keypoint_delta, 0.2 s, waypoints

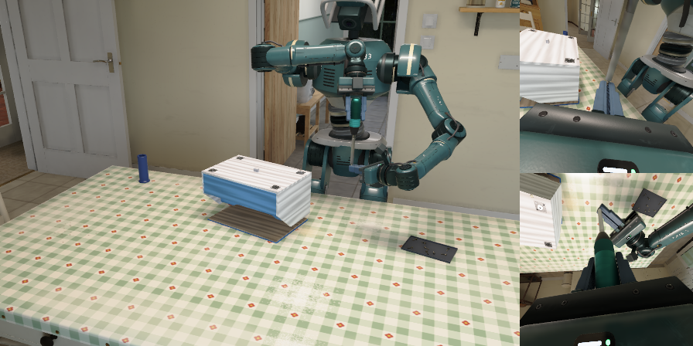R 297 368 1423, -2 90 -44, 100 0 -5, 34. L 304 539 1423, -58 17 80, 81 -1 59, 2. Base. Camera 757, 0 36 93, 100 0 0

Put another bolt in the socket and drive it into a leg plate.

R500499500533500499468500502 L500499499504500503496500498 B500500500
